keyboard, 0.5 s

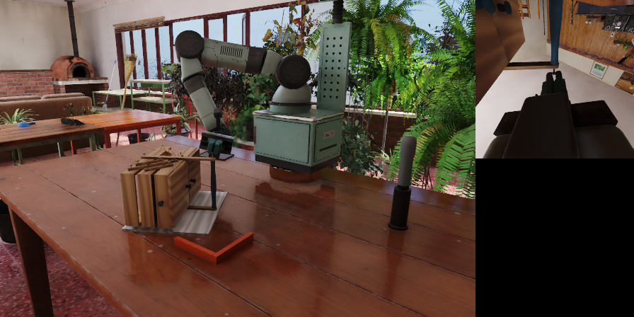R -68 221 903, -3 -7 -100, 98 21 -5, 6. Camera 1165, 0 27 96, 100 1 0

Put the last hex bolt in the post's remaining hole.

> f3 x6
